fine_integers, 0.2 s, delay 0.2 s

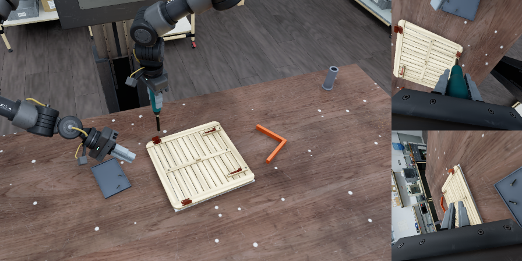R 482 -66 129, 39 75 -54, -10 -54 -83, 9. L 357 59 233, -1 0 -100, -96 -27 1, 34. Base. Camera 1189 -86 1007, -63 22 -74, 32 95 1
48247,-6589,12864,-21336,3434,-3711,852,35693,5885,23287,24943,-19009,-67,3438,0,0,0

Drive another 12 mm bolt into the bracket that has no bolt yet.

47363,-8206,11439,-20819,9077,26,926,34893,6074,19194,25208,-18672,-55,44,-1,-2,1
